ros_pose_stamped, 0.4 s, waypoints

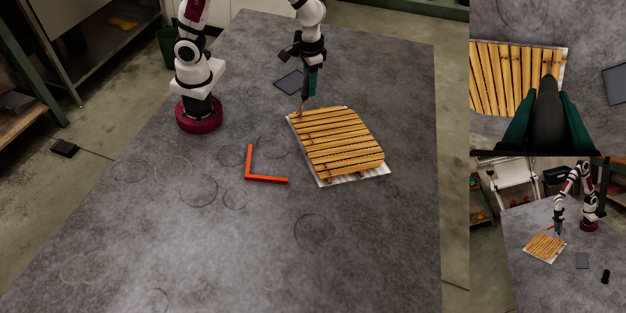R 351 107 166, 16 11 -98, -57 82 0, 34. Camera 403 -648 745, -23 56 -79, 93 38 0
pose: {position: {x: 0.3514, y: 0.1068, z: 0.1659}, orientation: {x: -0.300, y: 0.949, z: 0.029, w: 0.096}}
gripper: {position: 0.0345}

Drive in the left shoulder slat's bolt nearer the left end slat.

pose: {position: {x: 0.3513, y: 0.1069, z: 0.1617}, orientation: {x: -0.300, y: 0.949, z: 0.029, w: 0.095}}
gripper: {position: 0.0245}
